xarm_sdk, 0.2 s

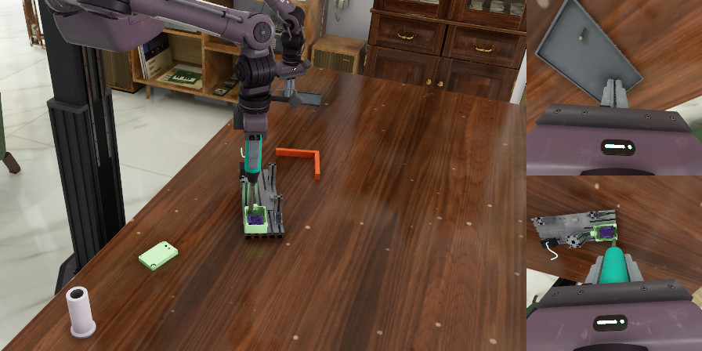R 528 -232 233, 1 0 -100, 43 -90 1, 36. L 354 584 15, 0 0 -100, -62 -78 0, 2. Base. Camera 899 -1228 873, -28 79 -54, 93 35 4
right.set_servo_cartesian([527.7, -232.3, 232.9, 179.6, -0.5, 25.5])
right.set_gripper_position(279)
left.set_servo_cartesian([353.6, 584.4, 15.0, -180.0, -0.1, -38.6])
left.set_gripper_position(15)
base.move(0.0, 0.0, 0.0)

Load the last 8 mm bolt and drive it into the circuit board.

right.set_servo_cartesian([527.9, -231.8, 234.1, 179.6, -0.4, 25.5])
right.set_gripper_position(203)
left.set_servo_cartesian([353.2, 584.7, 13.1, -180.0, -0.2, -38.6])
left.set_gripper_position(2)
base.move(-0.1, 0.0, 0.0)
